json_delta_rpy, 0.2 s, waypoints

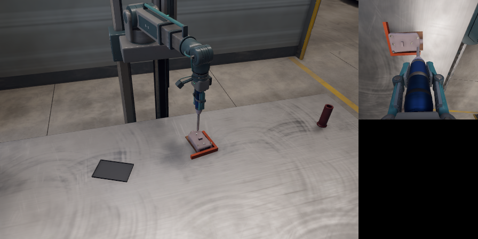R 626 142 191, 0 1 -100, -99 -17 0, 33. Base. Camera 1572 -205 888, -76 21 -62, 26 97 1

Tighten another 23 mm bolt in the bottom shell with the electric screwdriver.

{"arm": {"position": {"x": 0.3, "y": 1.0, "z": -5.6}, "rotation": {"roll": 0.1, "pitch": 0.1, "yaw": 0.0}, "grip": 0.00}, "base": {"forward": 0.0, "left": 0.1, "turn_left": 0.0}}
